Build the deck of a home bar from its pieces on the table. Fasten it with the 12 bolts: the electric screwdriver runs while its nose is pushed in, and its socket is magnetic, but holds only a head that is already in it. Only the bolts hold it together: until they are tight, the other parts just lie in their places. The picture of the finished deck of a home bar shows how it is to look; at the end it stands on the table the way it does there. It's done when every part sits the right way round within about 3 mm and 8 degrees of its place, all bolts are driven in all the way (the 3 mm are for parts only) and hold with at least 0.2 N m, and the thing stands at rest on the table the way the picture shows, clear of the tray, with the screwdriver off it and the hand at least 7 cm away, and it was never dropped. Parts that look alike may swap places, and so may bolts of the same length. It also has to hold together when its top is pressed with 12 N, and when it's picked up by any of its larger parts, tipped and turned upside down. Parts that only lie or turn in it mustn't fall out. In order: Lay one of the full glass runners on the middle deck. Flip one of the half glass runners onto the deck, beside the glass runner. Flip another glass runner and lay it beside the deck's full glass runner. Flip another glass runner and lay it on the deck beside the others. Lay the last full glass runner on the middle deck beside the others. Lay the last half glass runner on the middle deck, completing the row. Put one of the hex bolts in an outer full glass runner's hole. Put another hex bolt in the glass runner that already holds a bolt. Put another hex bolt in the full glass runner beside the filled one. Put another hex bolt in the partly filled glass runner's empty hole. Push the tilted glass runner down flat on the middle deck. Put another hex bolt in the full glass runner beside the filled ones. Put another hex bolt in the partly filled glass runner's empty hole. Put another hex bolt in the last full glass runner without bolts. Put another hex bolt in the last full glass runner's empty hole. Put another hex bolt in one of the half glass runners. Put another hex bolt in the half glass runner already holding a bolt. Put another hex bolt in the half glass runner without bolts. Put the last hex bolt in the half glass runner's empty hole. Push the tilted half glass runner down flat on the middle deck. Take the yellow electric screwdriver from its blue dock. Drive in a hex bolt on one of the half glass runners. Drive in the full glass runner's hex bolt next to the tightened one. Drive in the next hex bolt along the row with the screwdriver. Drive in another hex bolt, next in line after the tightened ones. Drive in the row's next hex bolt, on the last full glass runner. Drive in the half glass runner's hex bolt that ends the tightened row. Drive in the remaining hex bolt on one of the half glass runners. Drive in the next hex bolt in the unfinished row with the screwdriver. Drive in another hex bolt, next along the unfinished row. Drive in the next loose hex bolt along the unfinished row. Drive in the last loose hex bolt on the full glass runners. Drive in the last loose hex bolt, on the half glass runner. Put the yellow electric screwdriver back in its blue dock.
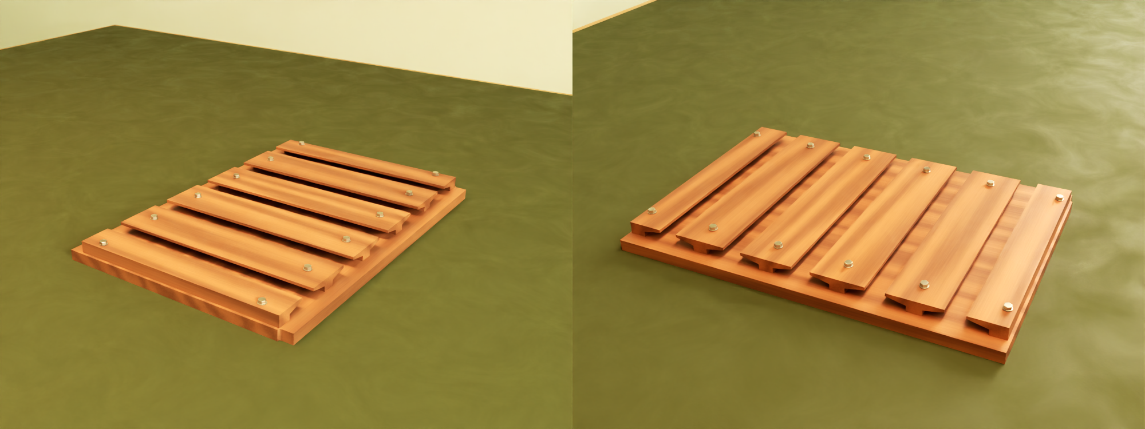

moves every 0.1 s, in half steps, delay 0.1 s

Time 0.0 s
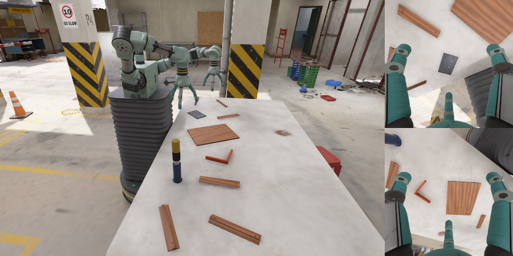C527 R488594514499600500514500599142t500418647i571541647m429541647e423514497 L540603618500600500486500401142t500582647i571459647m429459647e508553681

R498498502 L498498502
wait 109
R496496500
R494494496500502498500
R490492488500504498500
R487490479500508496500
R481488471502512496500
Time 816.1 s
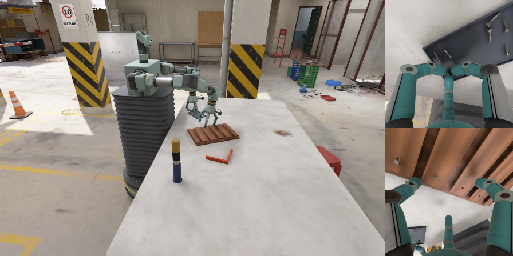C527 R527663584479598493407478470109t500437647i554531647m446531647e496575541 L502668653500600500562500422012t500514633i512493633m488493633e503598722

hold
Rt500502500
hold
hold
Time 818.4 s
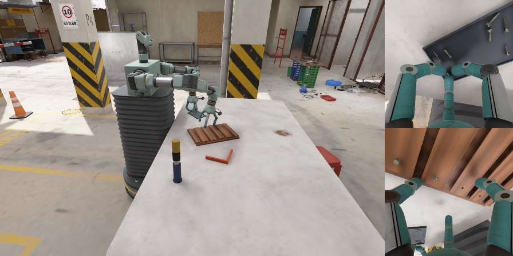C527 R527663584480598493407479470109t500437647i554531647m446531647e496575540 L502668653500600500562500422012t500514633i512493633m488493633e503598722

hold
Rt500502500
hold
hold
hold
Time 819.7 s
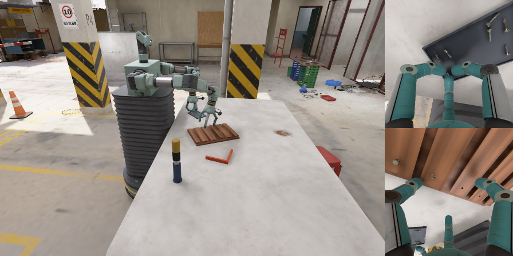C527 R527663583480598493407478470108t500438647i554531647m446531647e496575540 L502668653500600500562500422012t500514633i512493633m488493633e503598722

hold
hold
hold
hold
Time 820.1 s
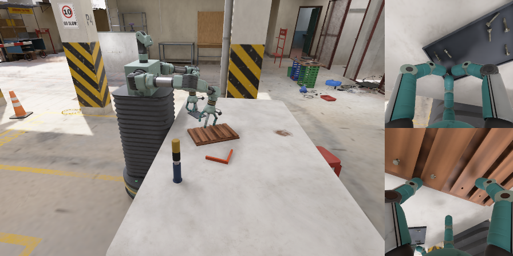C527 R527663583480598493407478470108t500438647i554531647m446531647e496575540 L502668653500600500562500422012t500514633i512493633m488493633e503598722

hold
hold
hold
hold
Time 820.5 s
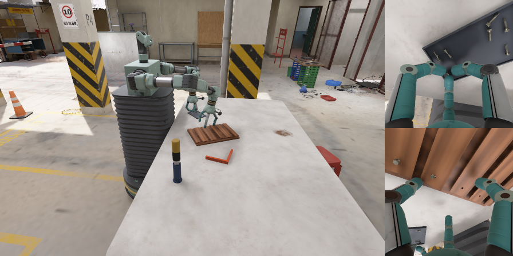C527 R527663583480598493407478470108t500438647i554531647m446531647e496575540 L502668653500600500562500422012t500514633i512493633m488493633e503598722

hold
hold
hold
hold
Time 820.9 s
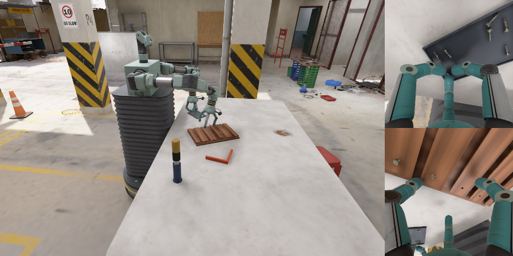C527 R527663583480598493407478470108t500438647i554531647m446531647e496575540 L502668653500600500562500422012t500514633i512493633m488493633e503598722

hold
hold
hold
hold
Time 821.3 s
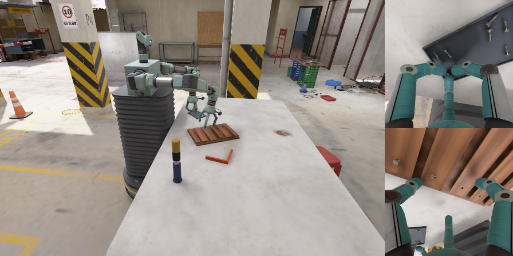C527 R527663583480598493407478470108t500438647i554531647m446531647e496575540 L502668653500600500562500422012t500514633i512493633m488493633e503598722

hold
hold
hold
hold
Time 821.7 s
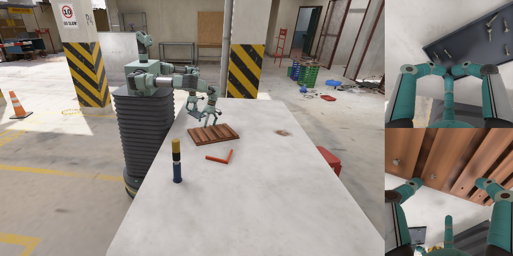C527 R527663583480598493407478470108t500438647i554531647m446531647e496575540 L502668653500600500562500422012t500514633i512493633m488493633e503598722

hold
hold
hold
hold
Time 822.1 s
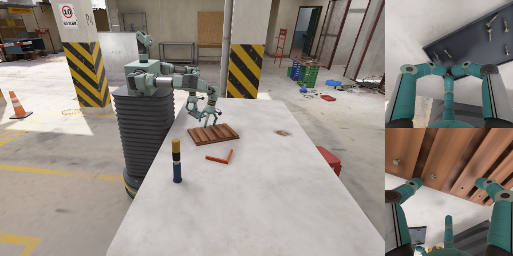C527 R527663583480598493407478470108t500438647i554531647m446531647e496575540 L502668653500600500562500422012t500514633i512493633m488493633e503598722

hold
hold
hold
hold
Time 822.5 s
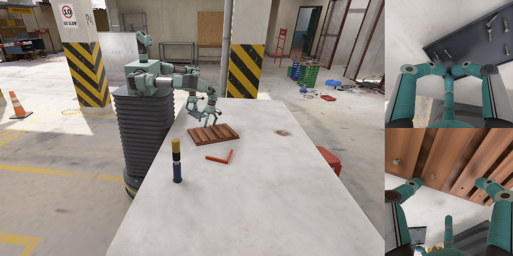C527 R527663583480598493407478470108t500438647i554531647m446531647e496575540 L502668653500600500562500422012t500514633i512493633m488493633e503598722

hold
R498498500
R500498502
hold
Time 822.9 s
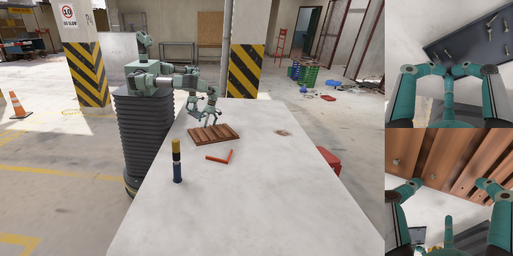C527 R527663583480598493407478470108t500438647i554531647m446531647e496575540 L502668653500600500562500422012t500514633i512493633m488493633e503598722

R502498502
R502500500
R500500498
R498498496
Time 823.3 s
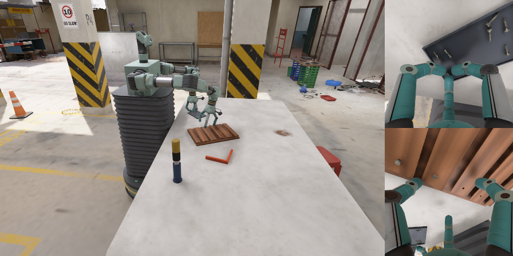C527 R528663584480598493407478470108t500438647i554531647m446531647e496575541 L502668653500600500562500422012t500514633i512493633m488493633e503598722

hold
R498498494
R498498494
R498498492
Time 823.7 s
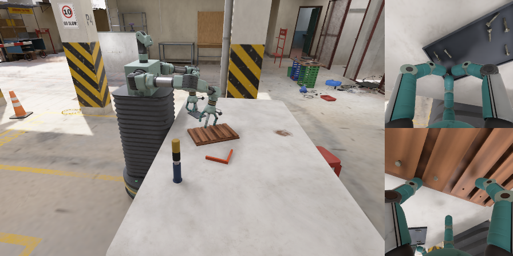C527 R528663583480598493407478470108t500438647i554531647m446531647e496575541 L502668653500600500562500422012t500514633i512493633m488493633e503598722

R498498492
R498498492
R498498492
R498498490
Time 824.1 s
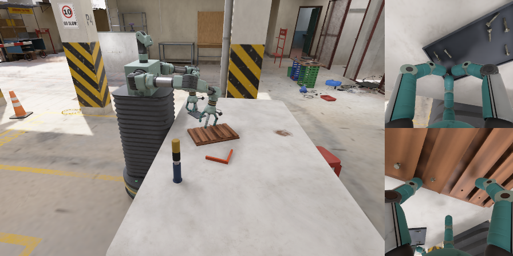C527 R528663582480598493407478470108t500438647i554531647m446531647e496575540 L502668653500600500562500422012t500514633i512493633m488493633e503598722

R500498490
R500496490t500499499
R500498490
R498498490
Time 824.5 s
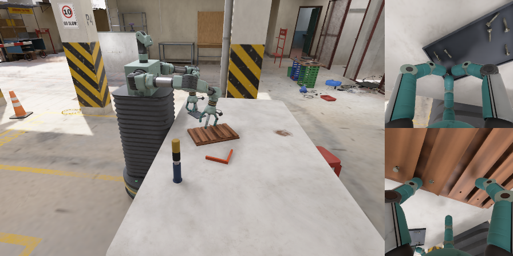C527 R528663581480598493407479470108t500437647i554531647m446531647e496575539 L502668653500600500562500422012t500514633i512493633m488493633e503598722

hold
Rt500501501
hold
hold
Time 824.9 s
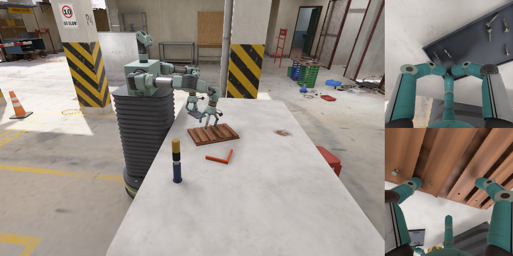C527 R529663580480598493407478470109t500437646i554531647m446531647e495575539 L502668653500600500562500422012t500514633i512493633m488493633e503598722

hold
hold
hold
hold
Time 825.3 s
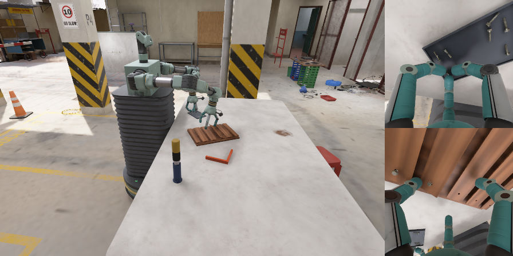C527 R529663580480598493407479470109t500437647i554531647m446531647e495575539 L502668653500600500562500422012t500514633i512493633m488493633e503598722

hold
hold
Rt500501499
hold
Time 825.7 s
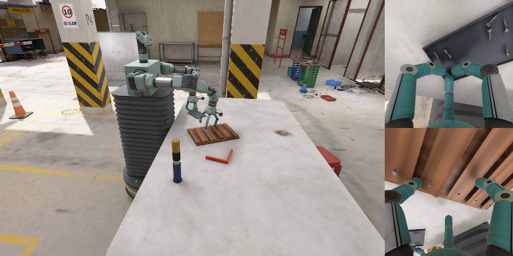C527 R529663580480598493407479470109t500437647i554531647m446531647e495575539 L502668653500600500562500422012t500514633i512493633m488493633e503598722

hold
hold
hold
hold
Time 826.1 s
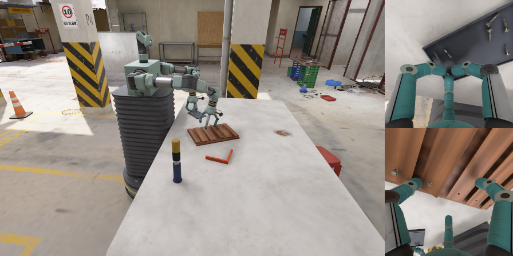C527 R529663580480598493407479470108t500438646i554531647m446531647e495575539 L502668653500600500562500422012t500514633i512493633m488493633e503598722

Rt500500501
hold
hold
Rt500499500
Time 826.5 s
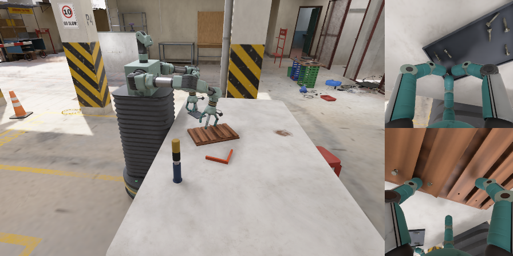C527 R529663580480598493407479470108t500438647i554531647m446531647e495575539 L502668653500600500562500422012t500514633i512493633m488493633e503598722

hold
hold
hold
hold
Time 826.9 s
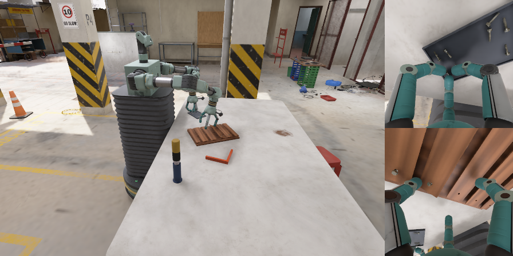C527 R529663580480598493407479470109t500437647i554531647m446531647e495575539 L502668653500600500562500422012t500514633i512493633m488493633e503598722

hold
hold
hold
hold
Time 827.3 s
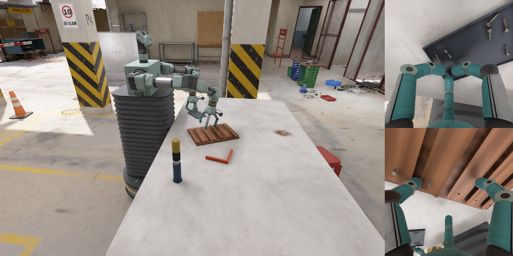C527 R529663580480598493407479470109t500437647i554531647m446531647e495575539 L502668653500600500562500422012t500514633i512493633m488493633e503598722

Rt500501500
hold
hold
hold
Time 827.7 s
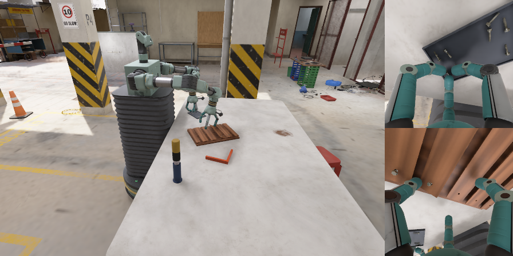C527 R529663580480598493407479470109t500437647i554531647m446531647e495575539 L502668653500600500562500422012t500514633i512493633m488493633e503598722

hold
hold
hold
hold
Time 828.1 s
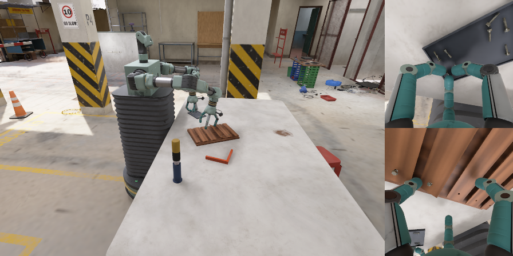C527 R529663580480598493407479470108t500437647i554531647m446531647e495575539 L502668653500600500562500422012t500514633i512493633m488493633e503598722

hold
hold
hold
hold
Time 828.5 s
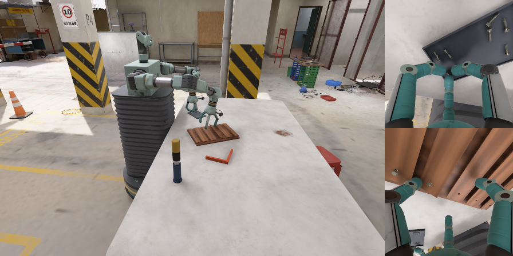C527 R529663580480598493407479470108t500437647i554531647m446531647e495575539 L502668653500600500562500422012t500514633i512493633m488493633e503598722

hold
hold
hold
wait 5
Rt500500501
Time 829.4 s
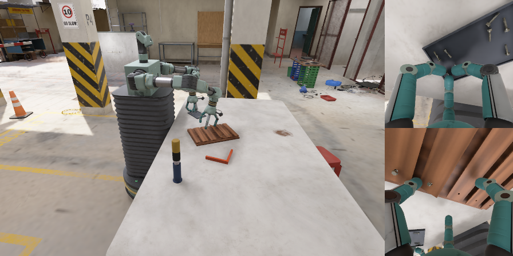C527 R529663580480598493407479470108t500437647i554531647m446531647e495575539 L502668653500600500562500422012t500514633i512493633m488493633e503598722

hold
hold
hold
Rt500501500
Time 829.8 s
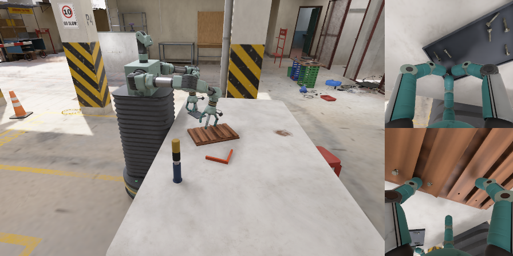C527 R529663580480598493407479470109t500437647i554531647m446531647e495575539 L502668653500600500562500422012t500514633i512493633m488493633e503598722

Rt500501499
hold
hold
hold
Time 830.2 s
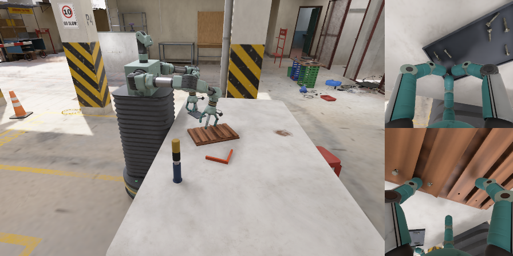C527 R529663580480598493407479470108t500438647i554531647m446531647e495575538 L502668653500600500562500422012t500514633i512493633m488493633e503598722

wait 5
Rt500500501
hold
R498496500
hold
R498494500t500500499
R498494500
R496492498
